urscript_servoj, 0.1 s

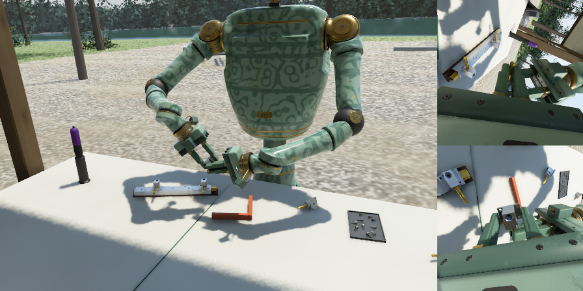R joints 42 41 -59 98 112 -87 -129, 380 -117 169, -21 56 -80, -20 78 59, 38. L joints 35 15 -62 72 128 -47 20, 416 -97 162, 1 -96 -26, 14 -26 96, 7. Torso joints 433. Base. Camera 1300 366 618, -84 -41 -35, -42 91 -4
servoj([0.7314, 0.7117, -1.0305, 1.7022, 1.9633, -1.5159, -2.2573]) # right
rq_move(166) # right
servoj([0.6114, 0.2625, -1.0754, 1.2542, 2.2272, -0.8191, 0.3435]) # left
rq_move(239) # left
set_torso([0.433])
set_base([0.000, 0.000, 0.0000])

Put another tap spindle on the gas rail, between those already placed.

servoj([0.7318, 0.7101, -1.0306, 1.6987, 1.9641, -1.5166, -2.2590]) # right
rq_move(253) # right
servoj([0.6112, 0.2624, -1.0749, 1.2540, 2.2285, -0.8198, 0.3435]) # left
rq_move(254) # left
